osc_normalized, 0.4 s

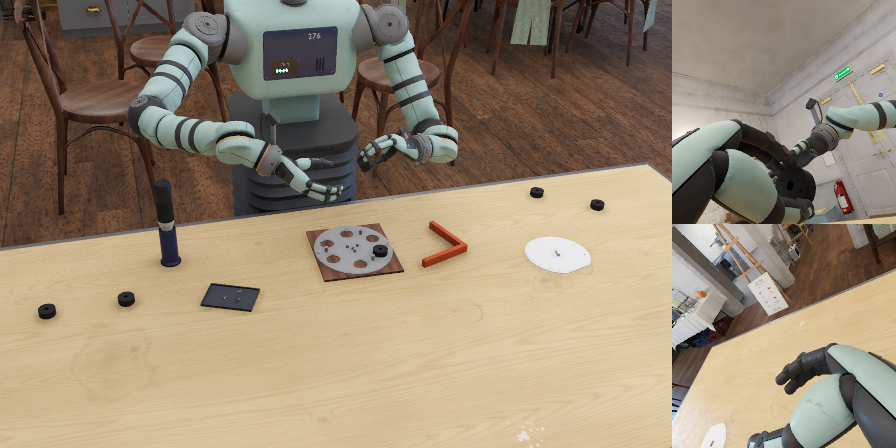R 614 -63 315, -18 96 -21, 90 8 -43, 50, tips 13 8 105, 20 70 105, 6 71 105. L 514 41 286, 11 -90 -42, -49 32 -81, 30, tips 12 -17 105, 20 -59 105, 5 -60 105. Base. Camera 1901 -444 1050, -81 24 -53, 28 96 2

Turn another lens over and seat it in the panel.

[0.114, -0.316, -0.049, -0.433, -0.136, 0.070, -0.24, 0.000, 0.000, 0.000, 0.000, 0.000, 0.000, 0.000, 0.000, 0.000, -0.336, -0.162, -0.118, 0.446, 0.030, -0.032, 0.63, 0.000, 0.000, 0.000, 0.000, 0.000, 0.000, 0.000, 0.000, 0.000, 0.000, 0.000, 0.000]
